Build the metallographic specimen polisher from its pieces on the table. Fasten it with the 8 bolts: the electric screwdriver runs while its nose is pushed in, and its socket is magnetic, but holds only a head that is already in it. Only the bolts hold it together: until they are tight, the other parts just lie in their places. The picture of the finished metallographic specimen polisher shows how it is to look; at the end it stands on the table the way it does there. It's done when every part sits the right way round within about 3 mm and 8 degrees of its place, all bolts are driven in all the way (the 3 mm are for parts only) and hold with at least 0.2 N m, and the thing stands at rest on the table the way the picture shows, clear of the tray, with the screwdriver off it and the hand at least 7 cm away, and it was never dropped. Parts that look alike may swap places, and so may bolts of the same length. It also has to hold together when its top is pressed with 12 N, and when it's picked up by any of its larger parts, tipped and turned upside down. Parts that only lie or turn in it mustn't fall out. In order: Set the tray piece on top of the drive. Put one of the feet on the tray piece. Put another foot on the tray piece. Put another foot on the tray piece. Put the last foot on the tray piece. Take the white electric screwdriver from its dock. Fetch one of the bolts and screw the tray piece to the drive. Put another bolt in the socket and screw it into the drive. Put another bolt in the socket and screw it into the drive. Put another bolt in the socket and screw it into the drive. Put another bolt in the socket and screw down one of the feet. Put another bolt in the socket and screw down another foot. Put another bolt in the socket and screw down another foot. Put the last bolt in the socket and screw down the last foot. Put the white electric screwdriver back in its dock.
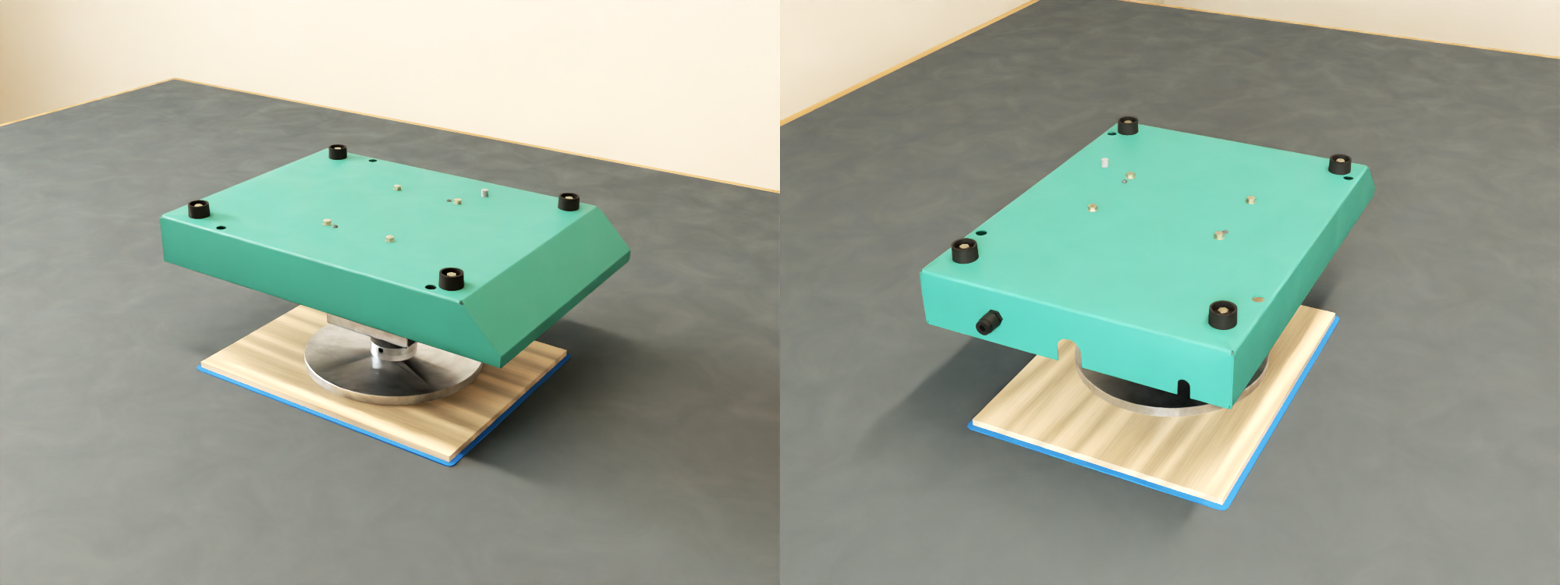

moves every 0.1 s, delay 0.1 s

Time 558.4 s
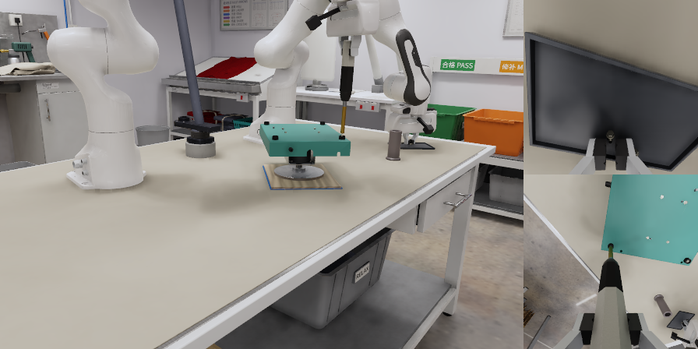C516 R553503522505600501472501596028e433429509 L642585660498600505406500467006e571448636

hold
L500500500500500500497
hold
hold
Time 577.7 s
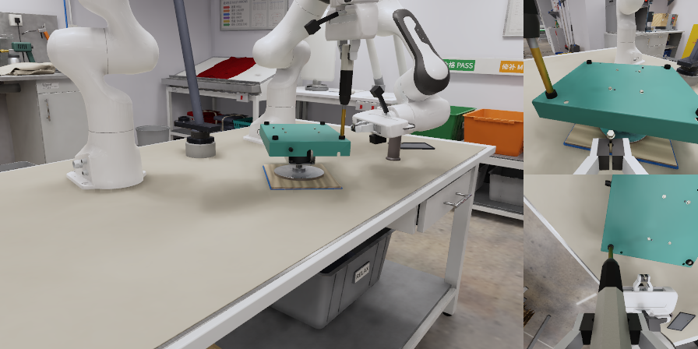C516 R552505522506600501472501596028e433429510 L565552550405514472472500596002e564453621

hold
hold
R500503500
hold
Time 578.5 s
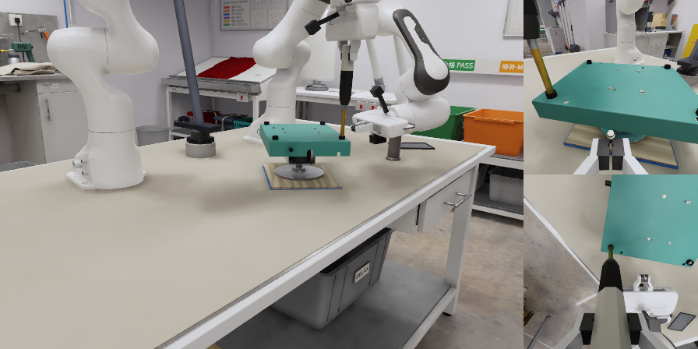C516 R553506522506600501472501596028e433429509 L565552550405514472472500596002e564453621

hold
R499504500
hold
hold
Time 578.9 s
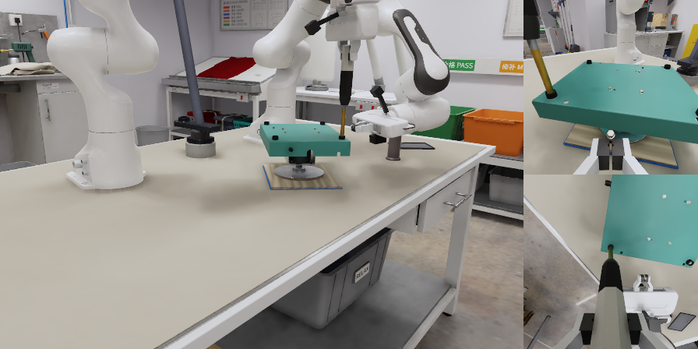C516 R553506522506600501472501596028e433429509 L565552550405514472472500596002e564453621

hold
hold
hold
hold
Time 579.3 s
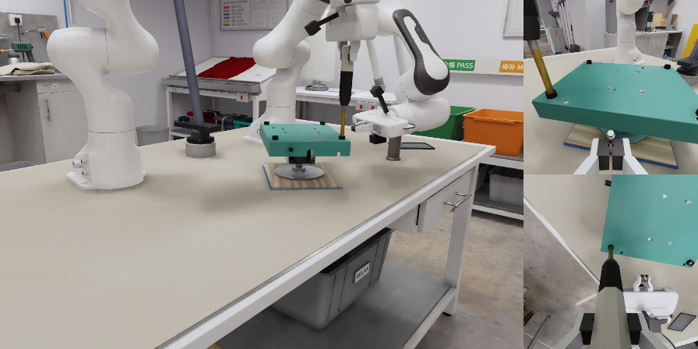C516 R553506522506600500472501596028e433429509 L565552550405514472472500596002e564453621

hold
hold
hold
hold
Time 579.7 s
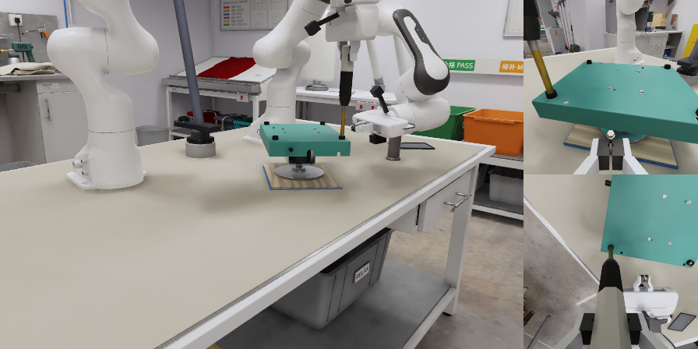C516 R553506522506600500472501596028e433429509 L565552550405514472472500596002e564453621

hold
hold
hold
hold
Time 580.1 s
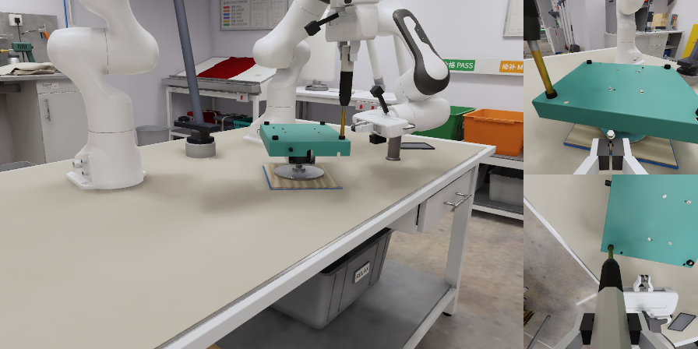C516 R553506522506600500472501596028e433429509 L565552550405514472472500596002e564453621

R500503500
hold
hold
R499503500
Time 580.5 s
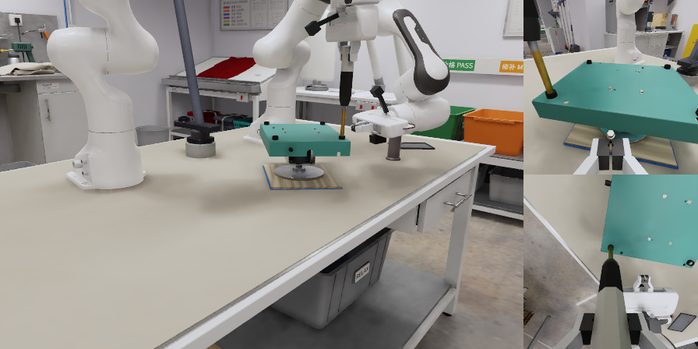C516 R553506522505600500472501596028e433429509 L565552550405514472472500596002e564453621

hold
hold
R500503500
hold
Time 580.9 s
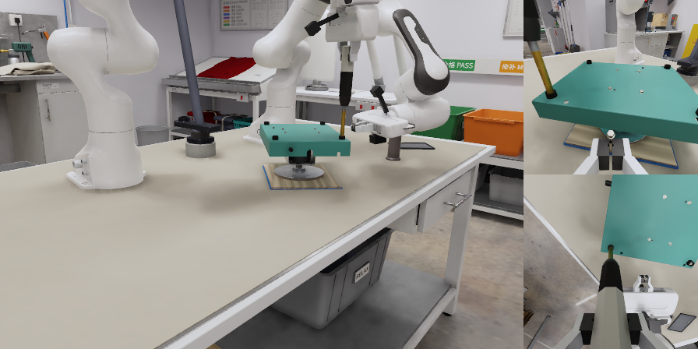C516 R553506522505600500471501596028e433429509 L565552550405514472472500596002e564453621

R500504500
hold
hold
hold
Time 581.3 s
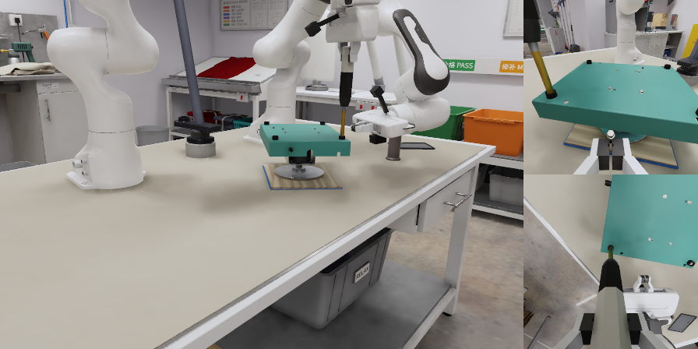C516 R553507522505600500472501596028e433429509 L565552550405514472472500596002e564453621

hold
hold
R499504500
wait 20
R500501500
R500497500
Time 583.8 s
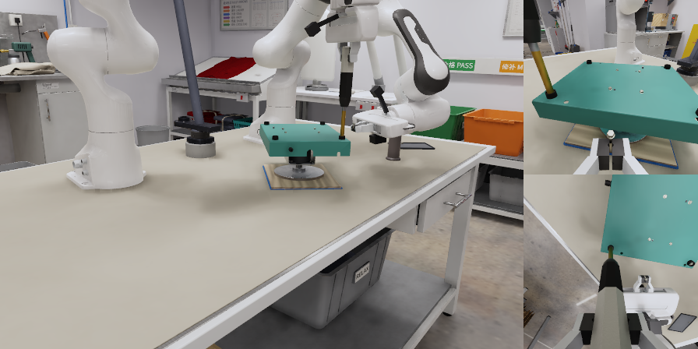C516 R553507522505600500472501596028e433429509 L565552550405514472472500596002e564453621

R500494500
R500493500
R501491500
R501492500
